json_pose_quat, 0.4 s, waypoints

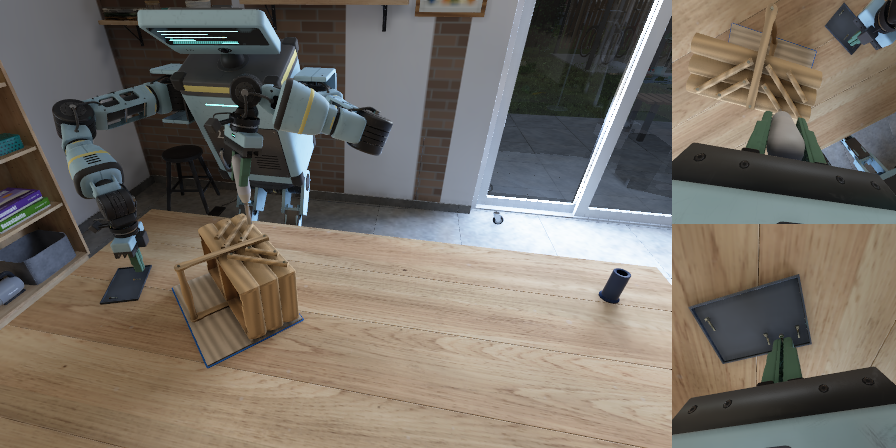R 532 -169 793, 0 0 -100, -94 -34 0, 2. L 465 158 1076, 18 -16 -97, -65 -76 0, 33. Base. Camera 1211 565 1468, -82 -18 -54, -21 98 0
{"right": {"position": [0.532, -0.169, 0.793], "rotation": [0.001, 0.819, -0.573, 0.003], "gripper": 0.002}, "left": {"position": [0.465, 0.158, 1.076], "rotation": [0.043, 0.932, -0.343, 0.112], "gripper": 0.033}, "base": [0.000, 0.000, 0.000]}

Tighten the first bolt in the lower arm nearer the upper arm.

{"right": {"position": [0.532, -0.170, 0.793], "rotation": [0.000, 0.816, -0.577, 0.003], "gripper": 0.004}, "left": {"position": [0.465, 0.158, 1.073], "rotation": [0.042, 0.932, -0.344, 0.109], "gripper": 0.000}, "base": [0.000, 0.001, 0.000]}
